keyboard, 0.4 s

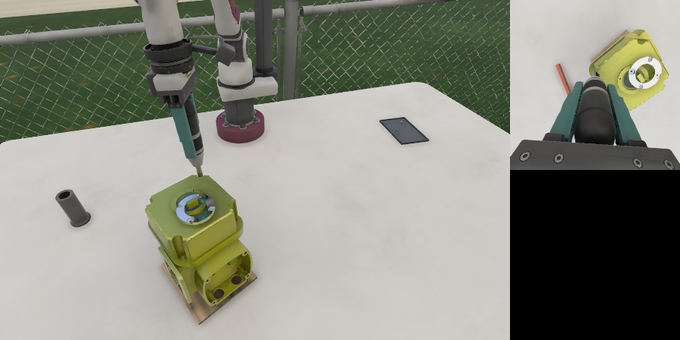R -122 297 420, 4 100 -4, -8 -4 -100, 35. Camera 561, -2 65 76, 100 4 0

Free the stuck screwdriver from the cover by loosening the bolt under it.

> d1 r1 x35
